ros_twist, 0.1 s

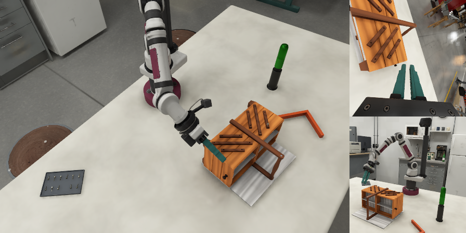R 449 -218 196, 69 16 -71, 70 -41 59, 10. Camera 645 -603 921, -44 45 -78, 77 64 -6

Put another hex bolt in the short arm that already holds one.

twist: {linear: {x: -0.110, y: -0.207, z: -0.031}, angular: {x: -0.65, y: -0.02, z: 0.22}}
gripper: {position: 0.010}
